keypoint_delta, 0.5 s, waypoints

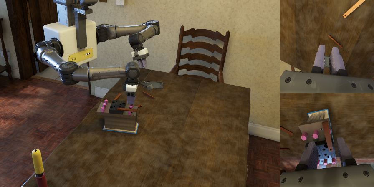R -15 818 1318, 0 100 0, -14 0 -99, 44. L 50 786 1681, 31 91 -26, -88 38 30, 15. Base. Camera 1046, 2 51 86, 100 -4 0

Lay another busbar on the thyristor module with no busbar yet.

R502497500 L516517499461517522538493517
